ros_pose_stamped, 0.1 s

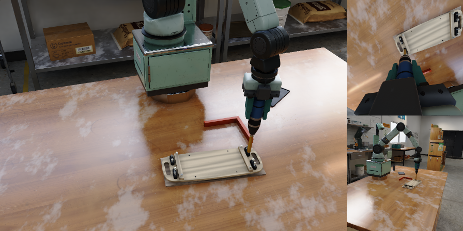R 459 114 939, -1 -1 -100, -33 -94 1, 37. Camera 1178 -361 1541, -77 24 -59, 30 95 0
pose: {position: {x: 0.4594, y: 0.1144, z: 0.9395}, orientation: {x: 0.985, y: -0.170, z: -0.004, w: 0.005}}
gripper: {position: 0.0368}

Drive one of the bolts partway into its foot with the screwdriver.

pose: {position: {x: 0.4594, y: 0.1144, z: 0.9385}, orientation: {x: 0.986, y: -0.169, z: -0.003, w: 0.005}}
gripper: {position: 0.0268}
